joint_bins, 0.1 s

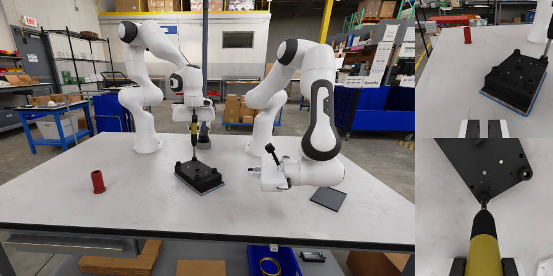R joints 39 -15 18 153 7 42 41, 285 -25 220, 0 0 -100, 17 -98 0, 30. L joints -24 36 18 119 63 83 28, 547 219 135, -21 -97 -13, -98 21 0, 7. Camera 1169 94 487, -94 -6 -34, -6 100 1

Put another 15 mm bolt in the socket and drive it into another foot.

128 128 128 128 128 127 128 2 128 128 128 128 128 128 128 28
